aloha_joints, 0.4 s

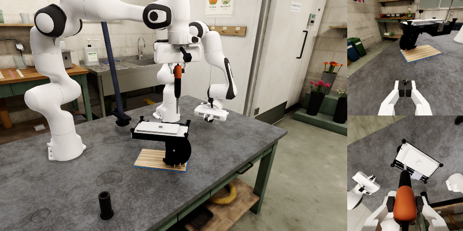R joints 22 3 23 95 -1 81 -115, 479 44 469, 1 1 -100, -34 -94 -1, 34. L joints -21 17 -8 153 81 85 9, 419 339 134, 34 -93 -15, -94 -34 -2, 2. Camera 1132 -550 649, -69 60 -41, 65 76 2
[-0.361, 0.288, -0.139, 2.675, 1.412, 1.481, 0.155, 0.02, 0.386, 0.050, 0.393, 1.666, -0.022, 1.407, -2.008, 0.43]

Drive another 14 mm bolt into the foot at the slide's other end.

[-0.252, 0.295, -0.112, 2.684, 1.545, 1.449, 0.146, 0.00, 0.476, 0.288, 0.438, 1.417, -0.085, 1.434, -1.883, 0.00]
